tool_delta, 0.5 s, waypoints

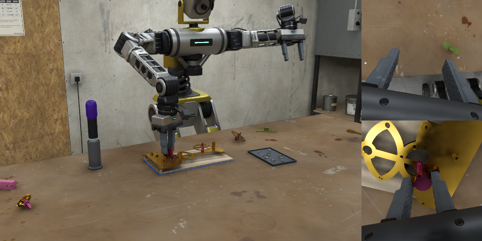R -45 404 1171, -1 100 1, -57 0 -82, 27. L 484 150 1619, 10 91 -41, -97 0 -23, 62. Base. Camera 450, 0 25 97, 100 1 0

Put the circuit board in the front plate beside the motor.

R499502447500500500500 L500500500 B500500500
